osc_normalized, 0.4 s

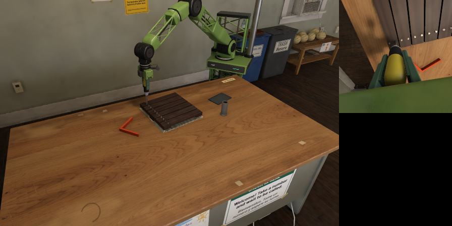R 1011 -254 165, 0 -2 -100, 51 86 -1, 33. Base. Camera 2145 479 876, -74 -37 -56, -44 90 -1

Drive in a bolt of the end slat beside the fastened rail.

[-0.002, -0.001, 0.069, 0.000, 0.000, 0.000, 0.99, 0.000, 0.000, 0.000]
